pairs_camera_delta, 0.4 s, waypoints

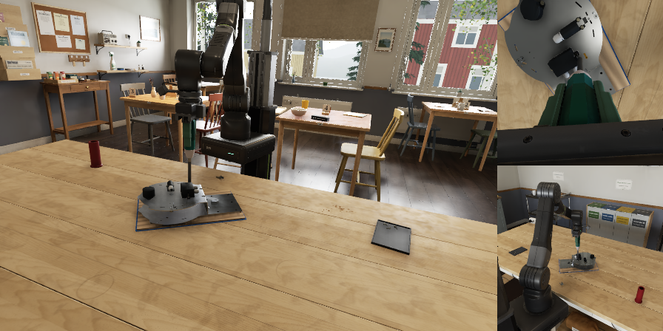R -180 -75 914, -7 94 35, 15 -33 93, 31. Base. Camera 1227, 5 -94 -34

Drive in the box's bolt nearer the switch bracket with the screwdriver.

position x=-1 y=+9 z=+2 grip=-10 | base forward=+0 left=+0 turn_left=+0.0
